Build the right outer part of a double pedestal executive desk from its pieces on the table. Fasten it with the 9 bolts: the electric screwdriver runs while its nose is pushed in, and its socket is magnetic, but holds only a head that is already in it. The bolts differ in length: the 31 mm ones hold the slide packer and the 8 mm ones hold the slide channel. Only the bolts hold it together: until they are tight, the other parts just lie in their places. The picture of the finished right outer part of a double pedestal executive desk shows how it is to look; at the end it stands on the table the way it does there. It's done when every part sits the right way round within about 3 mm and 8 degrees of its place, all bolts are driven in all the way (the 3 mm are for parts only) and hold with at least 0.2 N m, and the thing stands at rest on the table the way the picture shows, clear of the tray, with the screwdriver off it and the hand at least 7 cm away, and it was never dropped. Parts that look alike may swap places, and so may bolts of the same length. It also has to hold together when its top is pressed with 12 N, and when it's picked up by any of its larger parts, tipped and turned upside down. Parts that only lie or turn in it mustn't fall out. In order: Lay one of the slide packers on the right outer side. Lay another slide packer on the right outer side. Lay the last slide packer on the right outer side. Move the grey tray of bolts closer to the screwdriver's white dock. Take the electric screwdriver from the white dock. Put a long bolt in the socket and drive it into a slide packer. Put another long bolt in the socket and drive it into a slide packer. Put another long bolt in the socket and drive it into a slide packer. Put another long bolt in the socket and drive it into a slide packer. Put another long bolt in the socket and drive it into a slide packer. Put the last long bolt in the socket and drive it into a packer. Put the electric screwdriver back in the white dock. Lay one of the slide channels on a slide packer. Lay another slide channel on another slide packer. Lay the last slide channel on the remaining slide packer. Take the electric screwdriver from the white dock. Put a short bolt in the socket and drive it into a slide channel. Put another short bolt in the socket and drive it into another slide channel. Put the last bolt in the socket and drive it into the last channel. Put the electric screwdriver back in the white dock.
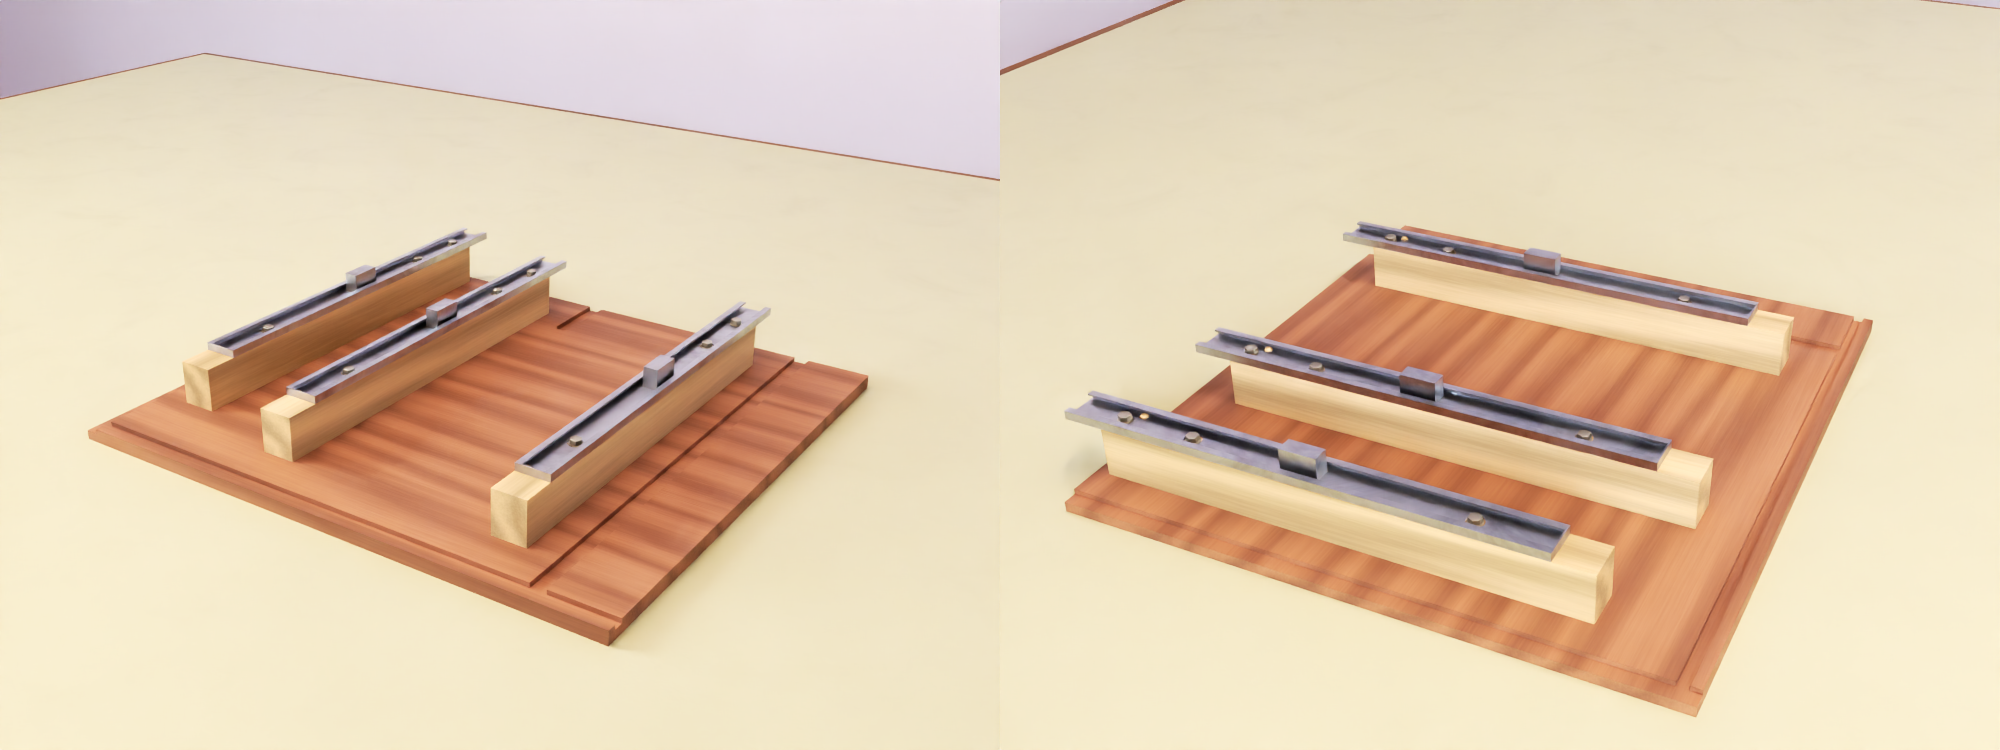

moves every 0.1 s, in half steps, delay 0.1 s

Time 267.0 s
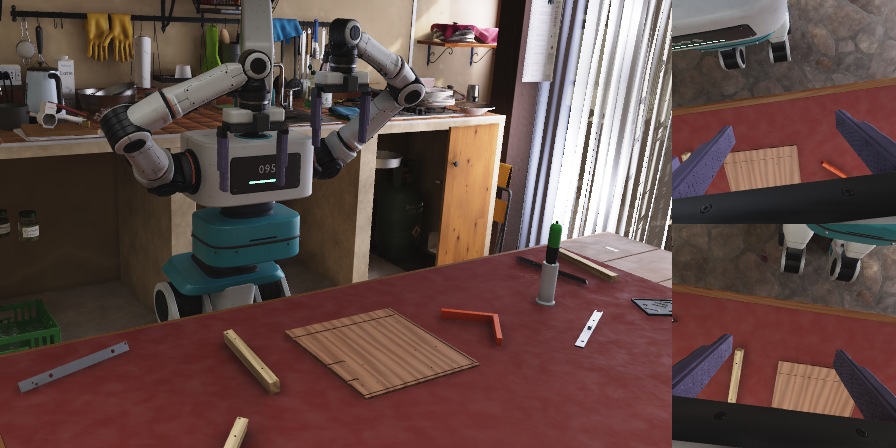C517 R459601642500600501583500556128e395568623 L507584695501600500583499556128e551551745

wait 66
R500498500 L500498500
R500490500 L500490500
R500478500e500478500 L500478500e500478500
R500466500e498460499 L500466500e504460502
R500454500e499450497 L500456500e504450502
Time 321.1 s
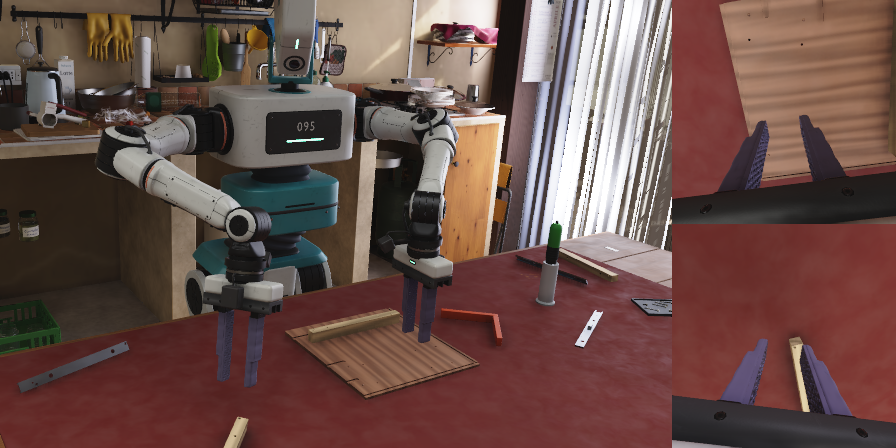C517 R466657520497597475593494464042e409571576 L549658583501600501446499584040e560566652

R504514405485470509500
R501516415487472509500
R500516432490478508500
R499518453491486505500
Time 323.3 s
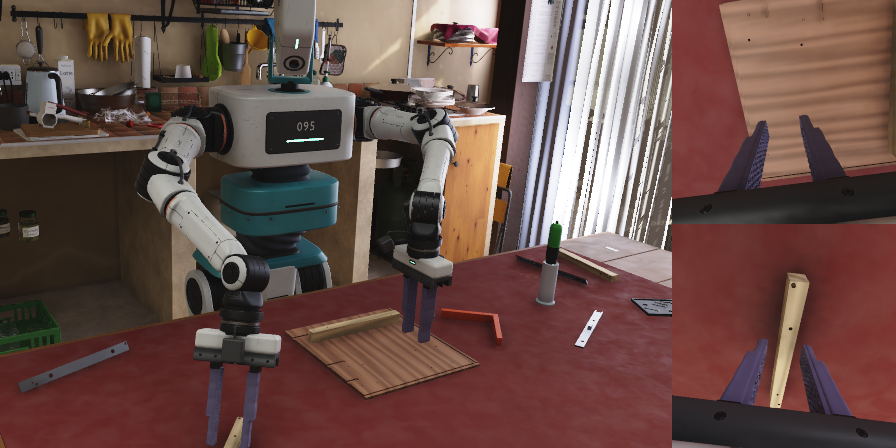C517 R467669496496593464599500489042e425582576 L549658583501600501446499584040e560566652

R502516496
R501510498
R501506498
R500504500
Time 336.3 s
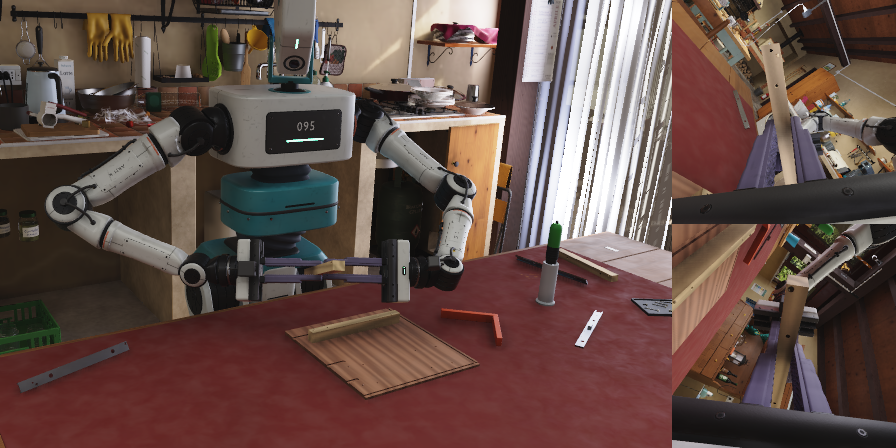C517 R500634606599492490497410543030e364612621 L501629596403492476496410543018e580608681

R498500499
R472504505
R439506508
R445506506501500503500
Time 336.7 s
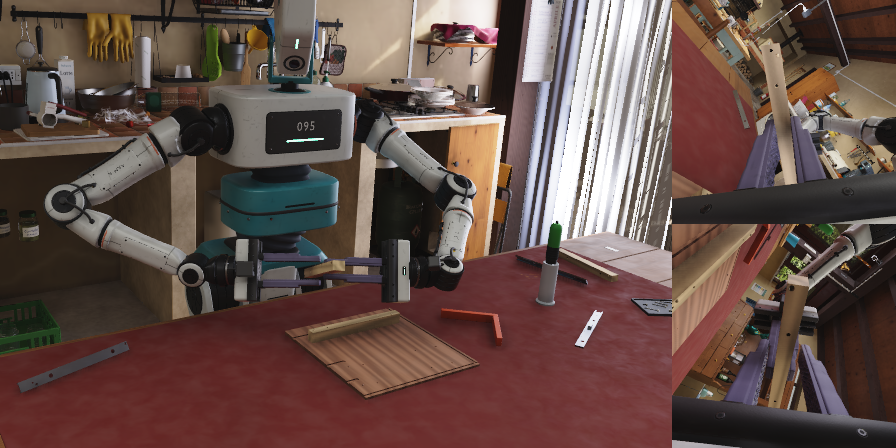C517 R496635606599492490497410543038e360605621 L501629596403492476497410543018e580608681

R475506497502500505500 L503498499500500496500
R495506491501500507500 L506498496497500488500
R503508488502500510500 L508496497496500480500
R509512484505500513500 L511496496495500473500
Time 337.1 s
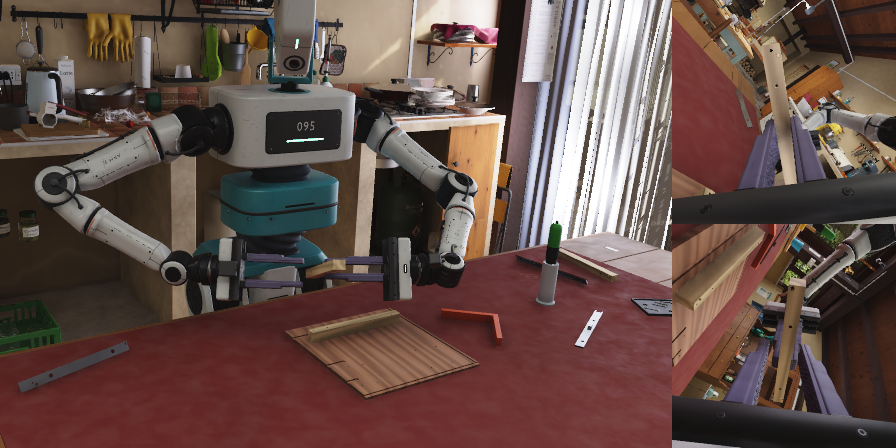C517 R490636606599497490501409542038e359600619 L502629595403498476491411544018e582605681

R512516479505500518500 L517498492494502469500e523444493
R516518474503500521500 L518498490493504466500
R521520472505500522500 L517500492493504466500
R522520475507498523500 L519502493493504466500
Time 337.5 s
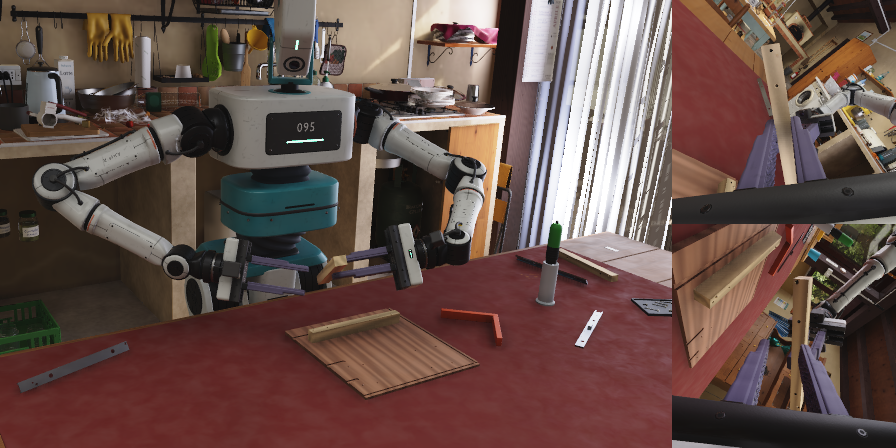C517 R494640601599511491514409539038e360600616 L506628594405520477471418549018e586592680

R520522476506498525500 L520504494493504466500
R518520475504498524500 L519506493494506464500
R516520479504498524500 L519508493494506464500
R511520481504498524500 L519510493493506466500
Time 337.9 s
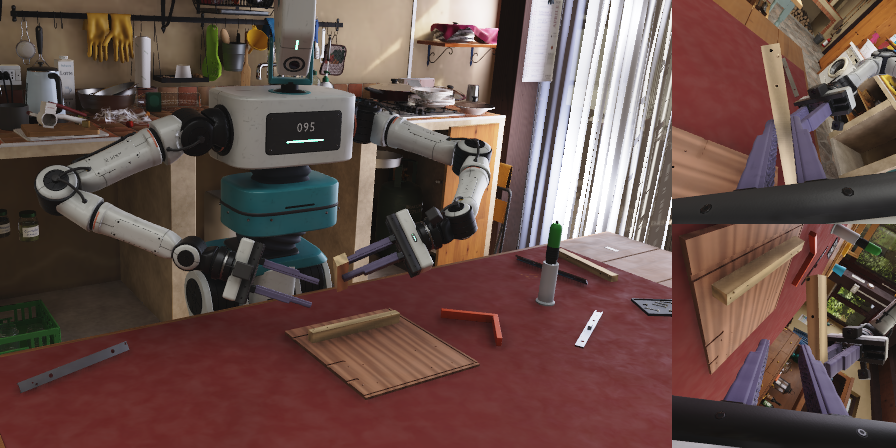C517 R498645595595529493530411535038e364599609 L510629592412543479453431554018e587581677

R508518482504498524500 L520512494495508467500
R506518483504498524500 L521516492496510465500
R503516484504498524500 L522518490496510465500
R499514487504498524500 L521520492496510465500
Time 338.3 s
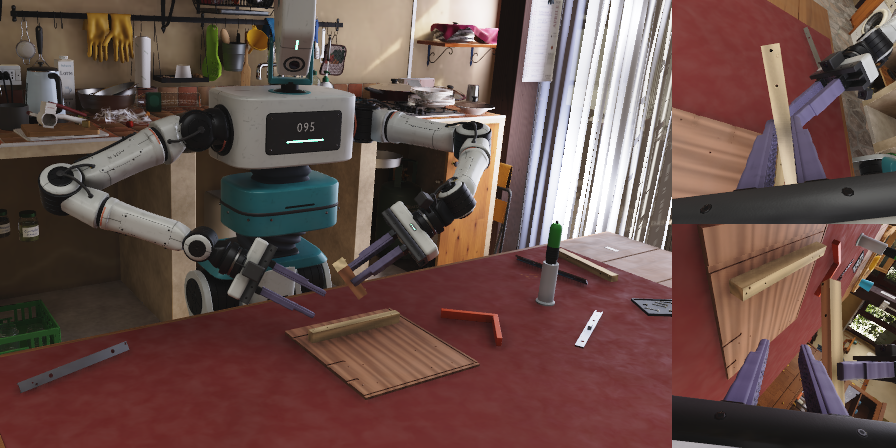C517 R500649591589546495545417532038e369597602 L515633591425564482440447560018e584571673

R497514488504498524500 L522522495498510466500
R493514486504496524500 L524524496498512466500e474460475
R491514485504496526500 L525526494498514466500
R489512486502498525500 L526530492500514467500
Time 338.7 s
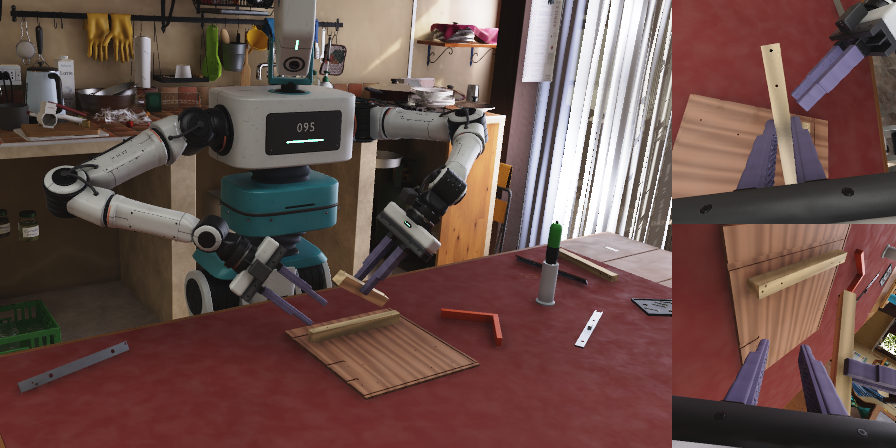C517 R499652588578562499559426531038e373598598 L520638589443581486434465567018e579563667

R486508487503498523500 L526532492501512468500
R483508488503498523500 L525534494501512468500
R480508486502498525500 L523534493501514468500
R478506486502498525500 L522538495501516468500
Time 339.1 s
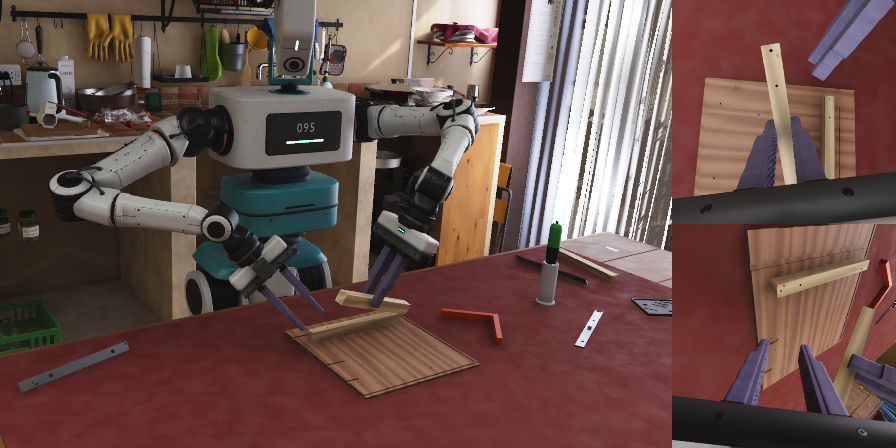C517 R495654585566575501572437531038e378598595 L526645588464593492435481573018e571560660

R475504487502498525500 L525538494501516468500
R474504486500498524500 L525538494503514469500
R472502485500498524500 L524540496505514469500
R470500484500498524500 L520542496505512474500
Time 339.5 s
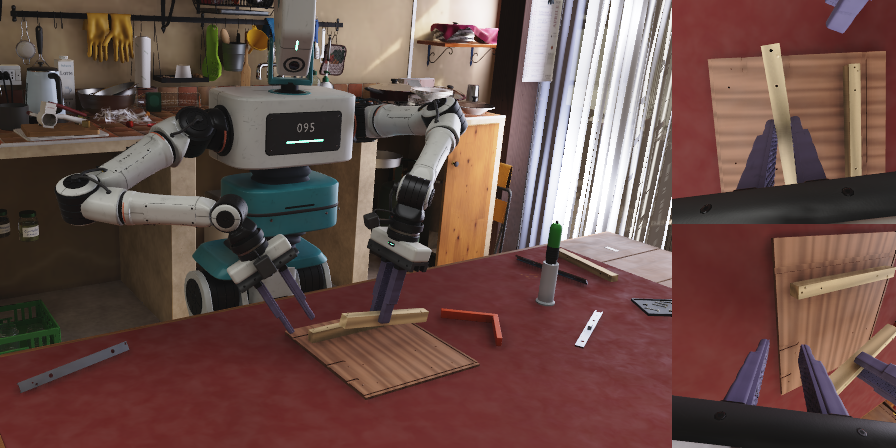C517 R490655582550586503582451531038e382598591 L531653586486599498441494580018e561560654

R467498485500498524500 L516544494503510479500
R465496486500500524500 L510542498501506487500
R463494485499500526500 L504536500501504494500
R460492486499500526500 L502526501
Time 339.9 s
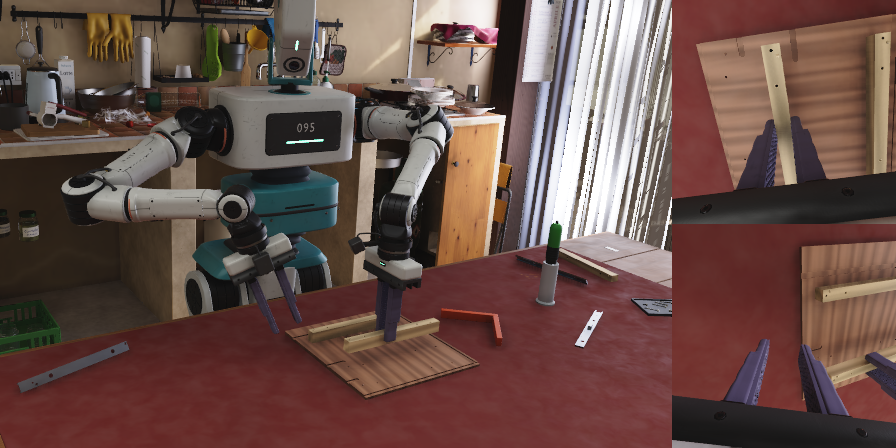C517 R482654579533594503589467532038e386597588 L534663586499600501445499584018e556565650

R457490487497500525500 L503518499e503520499
R457488487498500523500 L501514498
R457486487498500523500 L502512501
R462486487499500522500 L500508500
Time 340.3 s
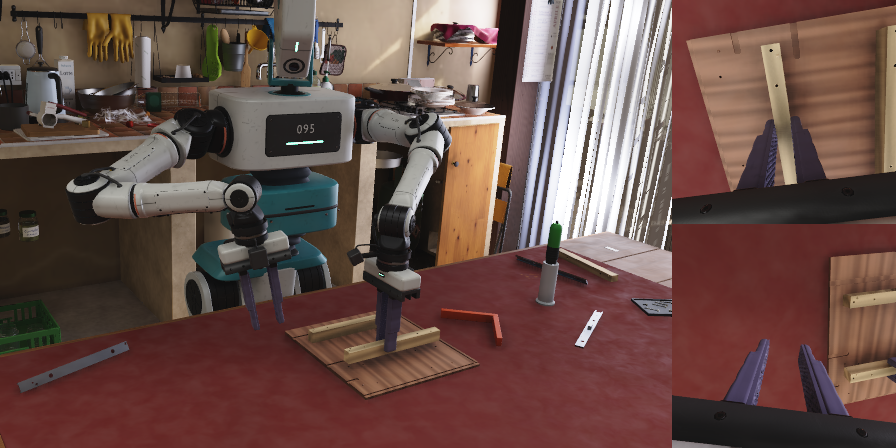C517 R473652576516599502593485532038e389595586 L535667585500600501446499584018e556568650

R467490490500502520500 L500508500
R474492490500502515500
R477492492499500513500
R485494495499500508500
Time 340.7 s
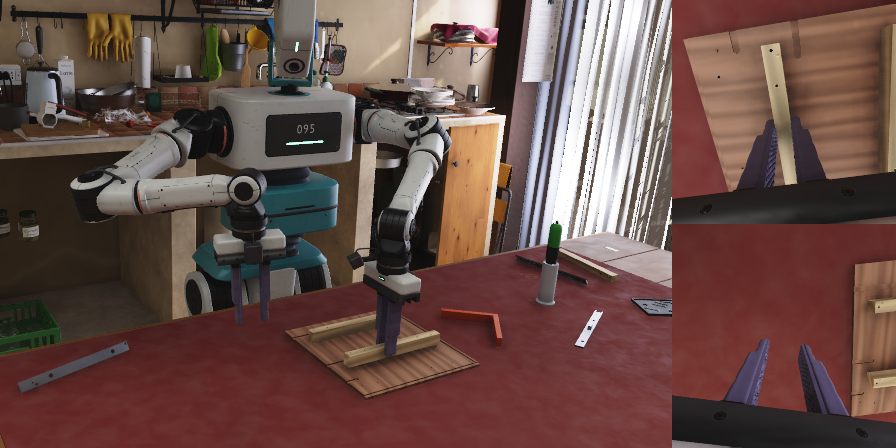C517 R466649573502600502595497532038e391594585 L535668585500600501446499584018e556569650

hold
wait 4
L500500500
L500502500
L500506500
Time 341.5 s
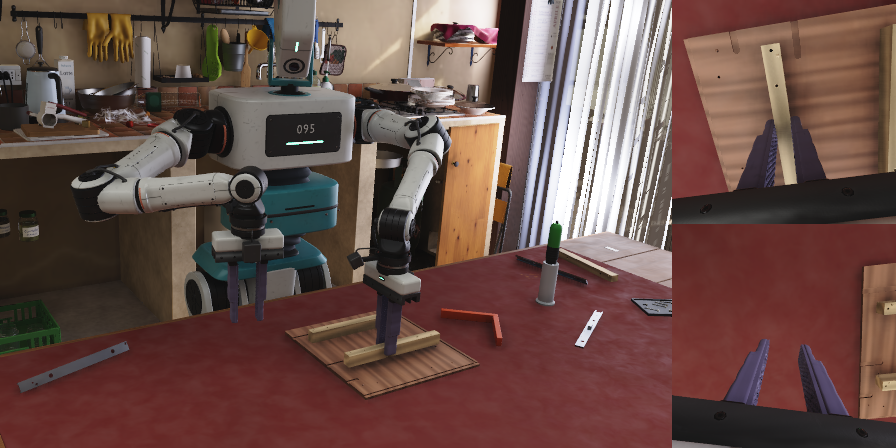C517 R465649573500600501595500532038e391594585 L535668585500600501446499584018e556569650

L499508502
L499506502
hold
L500502500
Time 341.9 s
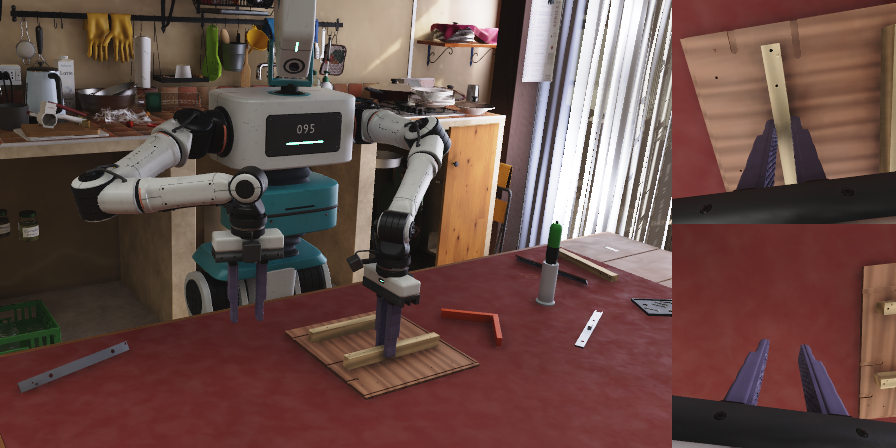C517 R465649573500600501595500532038e391594585 L535670586500600501446499584018e556570650

L500504500
hold
L500504500
L500506500
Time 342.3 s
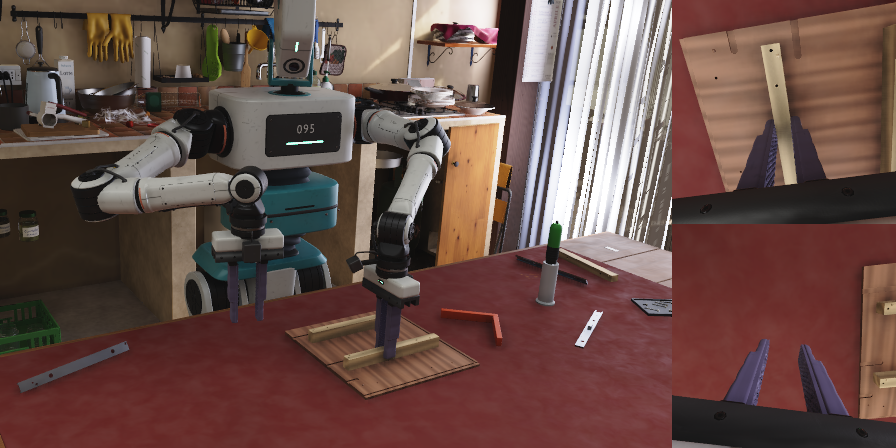C517 R465649573500600501595500532038e391594585 L535670585500600501446500584018e555570650

hold
L499502502
hold
hold
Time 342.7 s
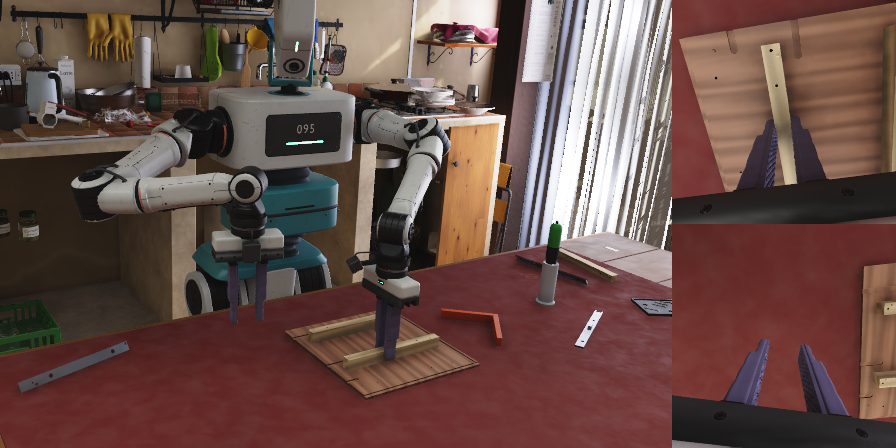C517 R465649573500600501595500532038e391594584 L535670585500600500446500584018e556570650

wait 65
L500502500502500501522
hold
L499502502500500500500
hold
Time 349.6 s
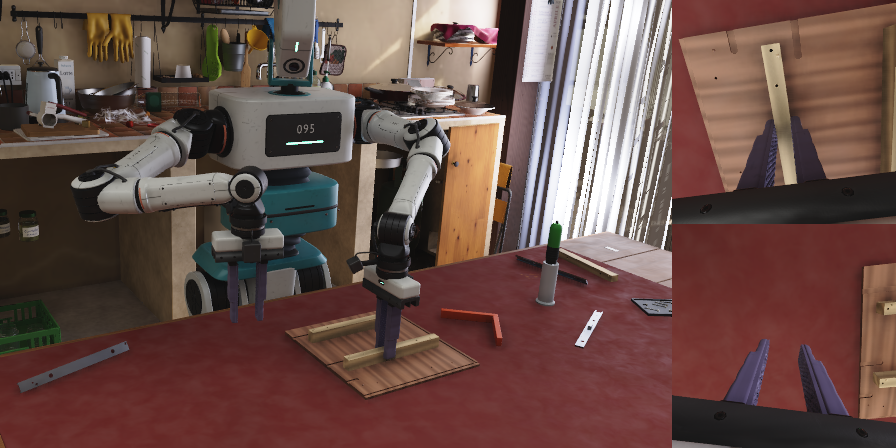C517 R465649573500600501595500532038e391594585 L534670586500600501446499584024e555571650

hold
hold
L501498498
L503490499
L502478501
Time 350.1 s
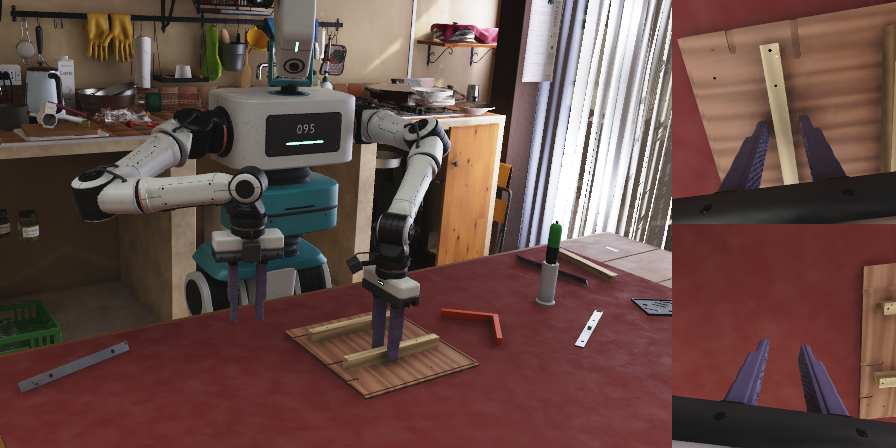C517 R465649573500600501595500532038e391594585 L535670586500600501446499584040e556570650

L500466500
L499460502
L500458500
L500460500
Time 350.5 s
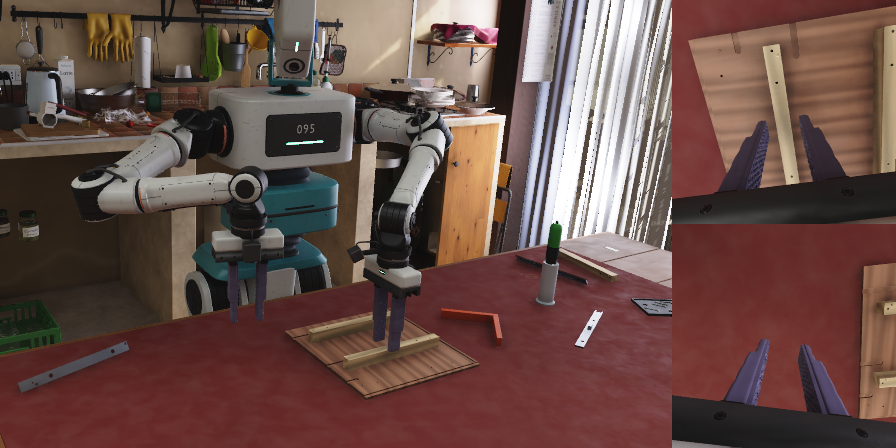C517 R465649573500600501595500532038e391594585 L535663586500600500446500584040e557565651

L500474500
hold
hold
hold
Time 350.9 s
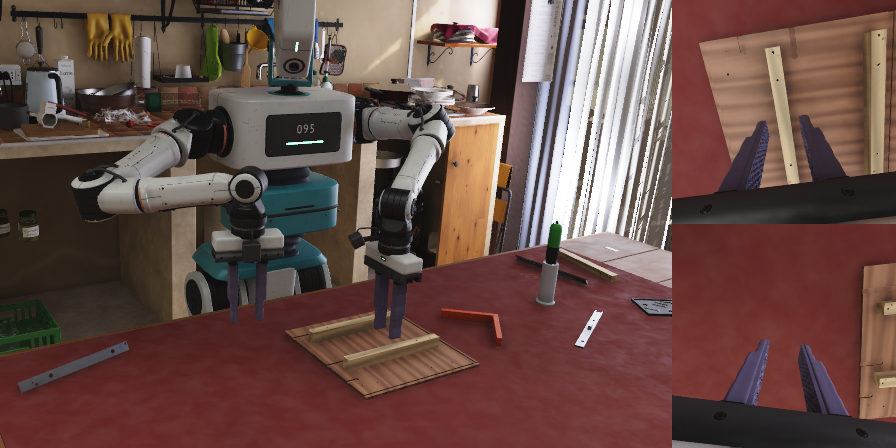C517 R465649573500600501595500532038e391594585 L535658586500600501446499584040e557563651

hold
R502500501 B498500503
R509500500500498500500 L507500503500498500500 B493500511
R520500500500496500500 L518498513500496500500 B486500521
R530498502500494500500 L528498520500492500500 B479499532
